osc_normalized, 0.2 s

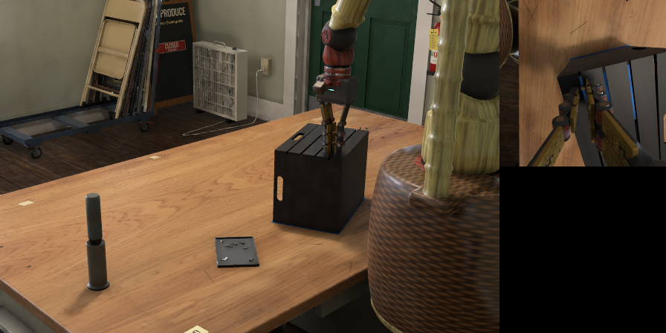R 417 -68 219, -1 0 -100, 98 21 -1, 11. Base. Camera -644 1264 778, 67 -66 -34, -70 -72 1

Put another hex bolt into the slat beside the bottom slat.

[-0.001, 0.001, -0.003, -0.002, 0.003, 0.000, 1.00, 0.000, 0.000, 0.000]
